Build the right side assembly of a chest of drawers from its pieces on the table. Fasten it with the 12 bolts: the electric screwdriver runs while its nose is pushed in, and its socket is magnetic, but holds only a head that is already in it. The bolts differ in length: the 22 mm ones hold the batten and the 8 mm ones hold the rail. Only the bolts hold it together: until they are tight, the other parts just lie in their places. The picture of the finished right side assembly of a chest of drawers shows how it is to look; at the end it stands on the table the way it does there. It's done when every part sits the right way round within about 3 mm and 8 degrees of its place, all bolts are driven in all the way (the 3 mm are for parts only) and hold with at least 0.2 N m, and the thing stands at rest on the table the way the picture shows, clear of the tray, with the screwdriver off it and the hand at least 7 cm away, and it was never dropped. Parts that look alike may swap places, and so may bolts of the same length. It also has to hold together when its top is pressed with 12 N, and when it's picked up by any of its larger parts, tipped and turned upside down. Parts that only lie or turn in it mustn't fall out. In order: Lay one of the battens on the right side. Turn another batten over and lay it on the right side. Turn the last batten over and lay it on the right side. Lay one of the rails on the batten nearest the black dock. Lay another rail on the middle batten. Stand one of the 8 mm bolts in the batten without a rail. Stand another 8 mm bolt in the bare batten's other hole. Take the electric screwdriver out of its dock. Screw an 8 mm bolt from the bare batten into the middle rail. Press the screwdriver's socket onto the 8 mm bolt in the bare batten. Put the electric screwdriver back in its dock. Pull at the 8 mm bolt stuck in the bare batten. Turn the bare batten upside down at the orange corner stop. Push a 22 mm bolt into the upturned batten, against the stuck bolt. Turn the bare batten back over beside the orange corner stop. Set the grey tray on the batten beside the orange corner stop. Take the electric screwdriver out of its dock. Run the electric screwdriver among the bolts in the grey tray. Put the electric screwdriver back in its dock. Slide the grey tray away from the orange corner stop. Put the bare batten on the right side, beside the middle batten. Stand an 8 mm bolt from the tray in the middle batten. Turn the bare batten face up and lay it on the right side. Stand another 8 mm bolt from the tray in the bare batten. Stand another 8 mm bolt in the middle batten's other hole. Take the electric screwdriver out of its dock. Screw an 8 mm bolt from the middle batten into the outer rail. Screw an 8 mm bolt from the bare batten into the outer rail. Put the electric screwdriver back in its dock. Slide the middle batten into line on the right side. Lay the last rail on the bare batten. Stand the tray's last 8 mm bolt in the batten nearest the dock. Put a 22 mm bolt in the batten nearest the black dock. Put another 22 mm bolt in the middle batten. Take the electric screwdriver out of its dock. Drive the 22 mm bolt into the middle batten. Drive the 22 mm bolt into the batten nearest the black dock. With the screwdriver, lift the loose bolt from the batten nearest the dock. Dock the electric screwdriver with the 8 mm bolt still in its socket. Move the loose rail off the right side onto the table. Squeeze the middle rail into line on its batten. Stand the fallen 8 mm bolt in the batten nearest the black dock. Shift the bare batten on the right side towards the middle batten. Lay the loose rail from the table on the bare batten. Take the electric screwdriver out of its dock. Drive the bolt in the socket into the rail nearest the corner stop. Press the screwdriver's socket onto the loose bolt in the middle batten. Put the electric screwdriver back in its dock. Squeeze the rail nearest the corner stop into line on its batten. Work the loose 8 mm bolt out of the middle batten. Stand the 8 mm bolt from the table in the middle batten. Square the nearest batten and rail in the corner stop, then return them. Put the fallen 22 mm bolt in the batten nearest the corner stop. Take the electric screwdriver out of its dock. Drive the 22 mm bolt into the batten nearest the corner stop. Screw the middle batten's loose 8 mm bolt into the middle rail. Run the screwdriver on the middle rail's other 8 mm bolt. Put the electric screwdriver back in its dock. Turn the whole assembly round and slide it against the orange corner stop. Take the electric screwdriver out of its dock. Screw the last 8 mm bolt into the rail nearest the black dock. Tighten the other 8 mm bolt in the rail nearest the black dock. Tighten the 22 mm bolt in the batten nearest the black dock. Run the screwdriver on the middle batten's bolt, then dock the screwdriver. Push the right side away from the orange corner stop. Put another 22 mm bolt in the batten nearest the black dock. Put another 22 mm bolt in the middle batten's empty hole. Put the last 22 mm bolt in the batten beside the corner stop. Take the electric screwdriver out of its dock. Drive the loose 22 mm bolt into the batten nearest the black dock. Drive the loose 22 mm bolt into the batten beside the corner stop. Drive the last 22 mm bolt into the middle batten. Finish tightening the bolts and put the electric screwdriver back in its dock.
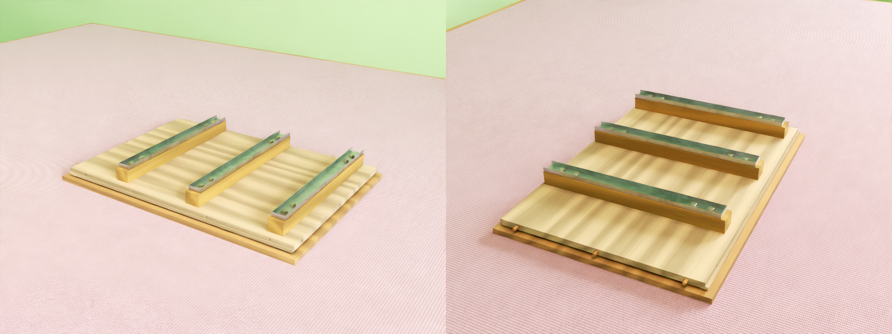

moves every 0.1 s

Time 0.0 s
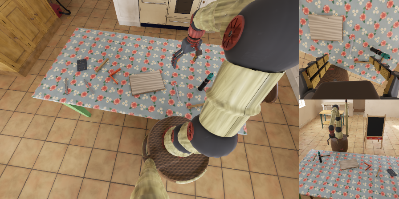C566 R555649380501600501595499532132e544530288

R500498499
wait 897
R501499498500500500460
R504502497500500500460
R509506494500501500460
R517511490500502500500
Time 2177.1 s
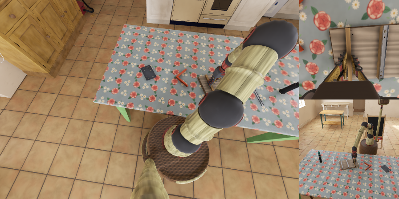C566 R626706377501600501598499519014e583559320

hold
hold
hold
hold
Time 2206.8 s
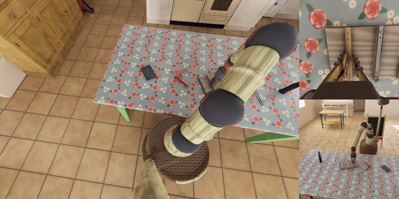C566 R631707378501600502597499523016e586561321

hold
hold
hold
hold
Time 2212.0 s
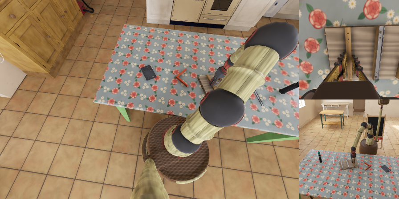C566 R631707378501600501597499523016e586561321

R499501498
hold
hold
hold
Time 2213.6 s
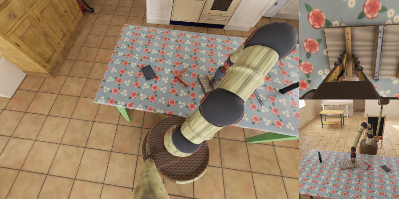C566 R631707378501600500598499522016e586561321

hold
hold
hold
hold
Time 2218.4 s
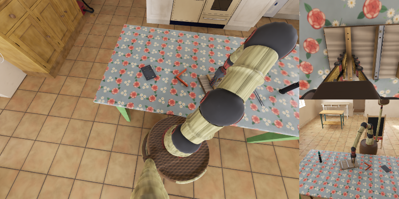C566 R631707378501600500598499522016e586561321

hold
hold
hold
hold
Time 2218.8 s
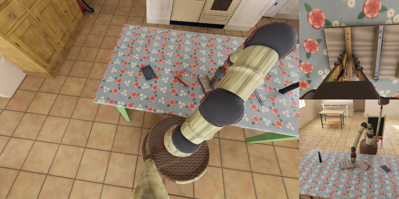C566 R631707378501600500598499522016e586561321

hold
hold
hold
hold
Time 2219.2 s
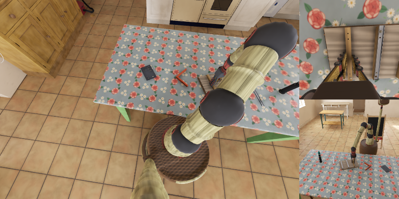C566 R631707378501600500598499522016e586561321

hold
hold
hold
hold
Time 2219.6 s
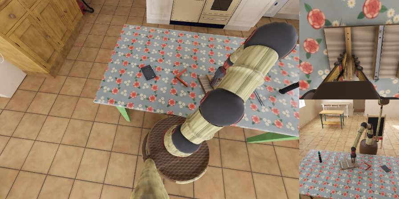C566 R631707378501600500598499522016e586561321

hold
hold
hold
hold
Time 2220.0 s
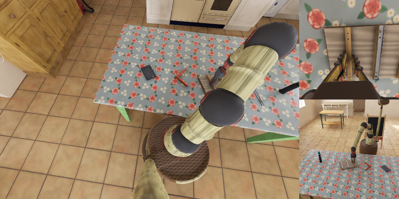C566 R631707378501600500598499522016e586561321

hold
hold
hold
hold
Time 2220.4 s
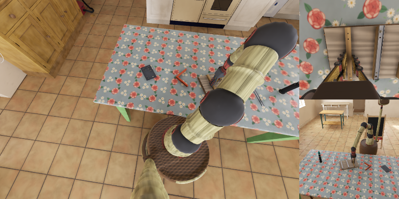C566 R631707378501600500598499522016e586561321

hold
hold
hold
hold
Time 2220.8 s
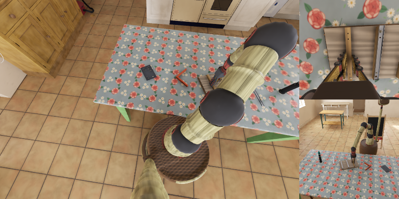C566 R631707378501600500598499522016e586561321

hold
hold
hold
hold
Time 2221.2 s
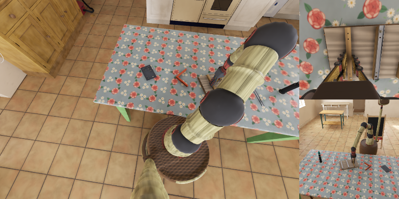C566 R631707378501600500598499522016e586561321

hold
hold
hold
hold
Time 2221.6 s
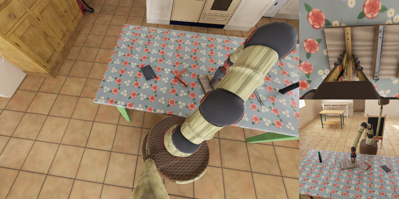C566 R631707378501600500598499522016e586561321

hold
hold
hold
hold
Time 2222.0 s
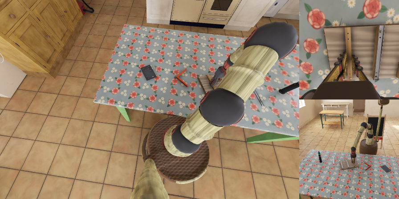C566 R631707378501600500598499522016e586561321

hold
hold
hold
hold
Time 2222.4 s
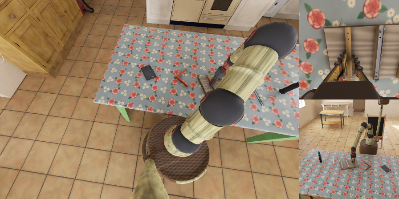C566 R631707378501600500598499522016e586561321

hold
hold
hold
hold
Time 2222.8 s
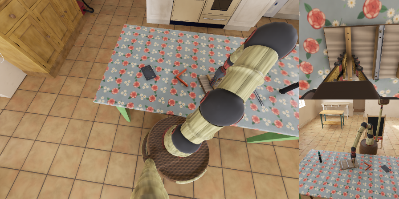C566 R631707378501600500598499522016e586561321

hold
hold
hold
hold
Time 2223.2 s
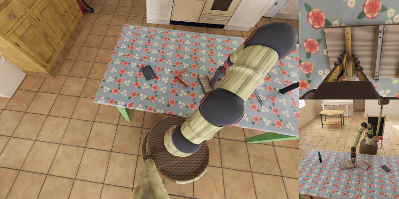C566 R631707378501600500598499522016e586561321

hold
hold
hold
hold
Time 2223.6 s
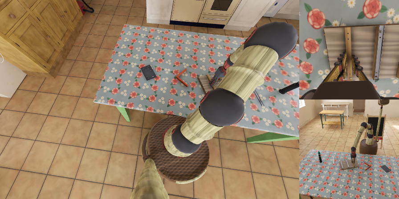C566 R631707378501600500598499522016e586561321

hold
hold
hold
hold
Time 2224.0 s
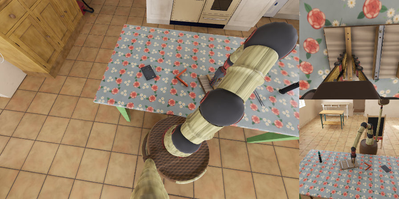C566 R631707378501600500598499522016e586561321

hold
hold
R499501499500500500514
hold
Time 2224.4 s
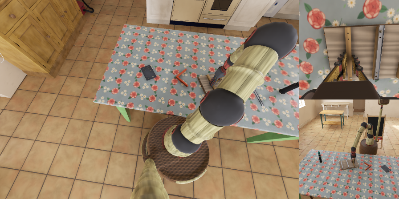C566 R631707378501600500598499522016e586561321

hold
hold
hold
hold
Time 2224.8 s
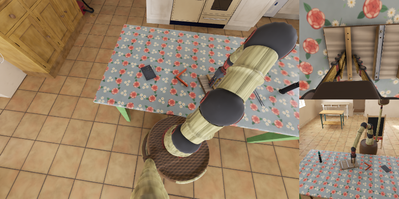C566 R631707378501600500598499522030e586561321

R499499498
hold
hold
hold
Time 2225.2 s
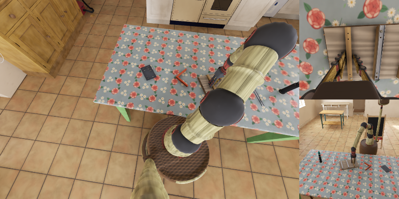C566 R631707378501600500598499522030e586561321

hold
hold
hold
R499497499
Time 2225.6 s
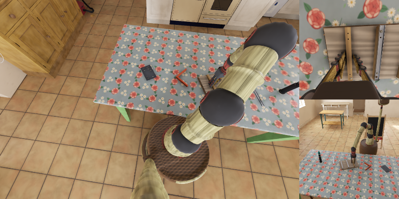C566 R631707378501600500598499522030e586561321

R499493499
R500488499500500500500
R500484499
R500481499
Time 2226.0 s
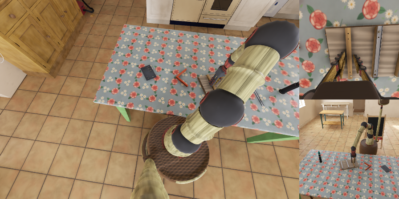C566 R631704378501600500598499522030e585559320

R499481499
R499483499
R500487499
R500491499
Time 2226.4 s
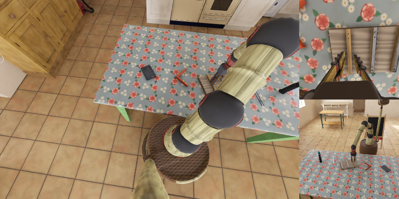C566 R631697378501600500598499522030e583556317

R500494499
hold
hold
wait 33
R499496499
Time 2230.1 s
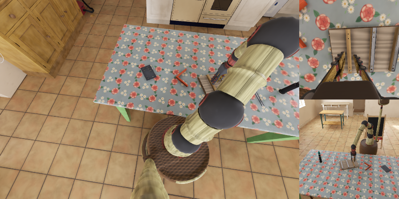C566 R631696378501600500598499522030e583556317

R499494499
R496491499500501500500
R491489500500503500500
R481488502500505500481
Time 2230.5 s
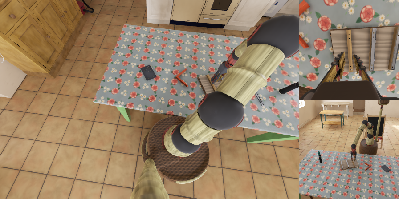C566 R629694378501600500598499520030e581554316

R470490504500508500500
R460493505500511500500
R453497508500514500500
R448500509501515501500
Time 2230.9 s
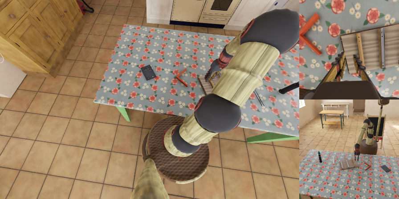C566 R616691380501600500600499507027e573550315

R447503510501516501500
R446503509500516501500
R445502508500516501500
R446500508501516501500
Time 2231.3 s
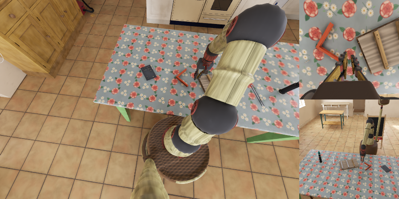C566 R591693385501600500598499480011e563548317

R447500508501515501500
R447501509500515501500
R445500508500516501500
R444501507500516501500
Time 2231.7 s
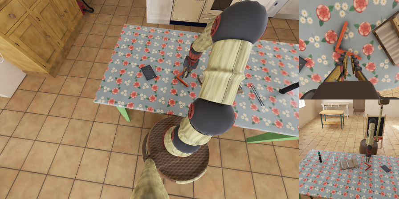C566 R571694388501600500592499461011e553548319

R445501507501516501500
R446502507501516501500
R447502508501516501500
R446502509500515501500
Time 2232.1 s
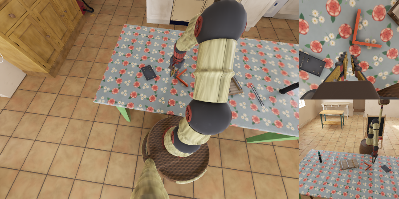C566 R545695392501600501579499438011e543549321

R446501510500515501500
R446500511501516501500
R447500511501516501500
R447501511500515502500
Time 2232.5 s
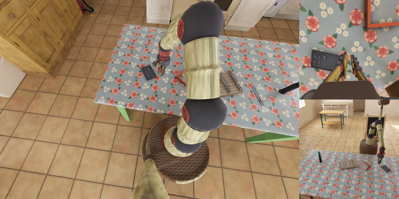C566 R523696396502600501562500422011e532551324

R447502511500515502500
R452504510501514501500
R462507507501511501500
R474510504500508501500
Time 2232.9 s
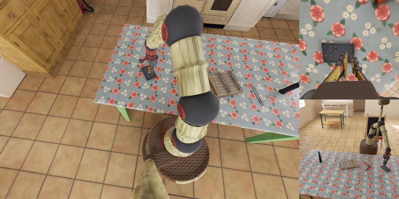C566 R504698399501600501547500412011e523555328

R485512503500505501500
R493512501501503501500
R498509500
R501506499500500501500
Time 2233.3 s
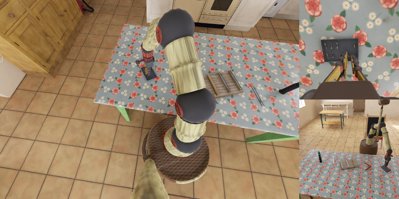C566 R498704400501600501541501409011e520559330

hold
R502500500
R501499500
hold
hold
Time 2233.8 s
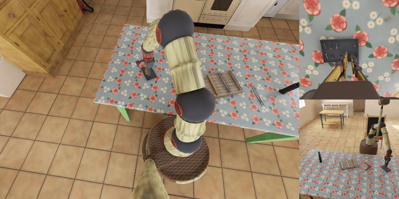C566 R498705401500600501541500409011e520560331

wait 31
R501500499
R501501499
R501504499500501500500
R501506499
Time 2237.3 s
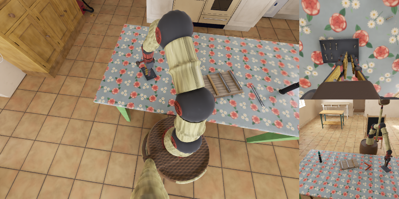C566 R498707401500600500540500408011e520560332

R501507499
R501506500
R501505500
R501504499
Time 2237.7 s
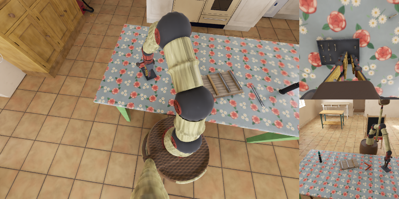C566 R498710400500600500540500408011e519562333

R501502499
hold
R501499499
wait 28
R501499500500501500489
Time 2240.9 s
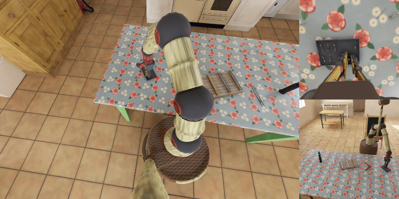C566 R498711400500600501540500408011e519563334

hold
hold
hold
hold
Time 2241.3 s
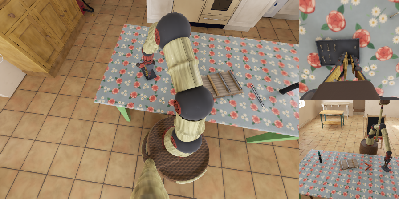C566 R498711400500600500539500408008e519563334

hold
R501498499
hold
hold
